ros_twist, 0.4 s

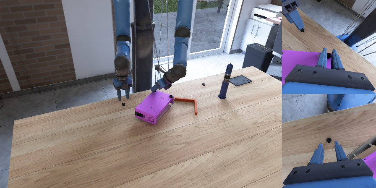R 364 -318 821, 0 0 -100, -1 100 0, 38. L 383 -131 849, -57 -35 -74, -52 86 0, 18. Base. Camera 1356 -606 1547, -77 31 -56, 37 93 0

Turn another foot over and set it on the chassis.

right_twist: {linear: {x: 0.000, y: 0.000, z: 0.000}, angular: {x: 0.00, y: 0.00, z: 0.00}}
right_gripper: {position: 0.038}
left_twist: {linear: {x: 0.000, y: 0.001, z: -0.001}, angular: {x: -0.01, y: 0.01, z: 0.00}}
left_gripper: {position: 0.030}
cmd_vel: {linear: {x: 0.000, y: 0.000}, angular: {z: 0.000}}
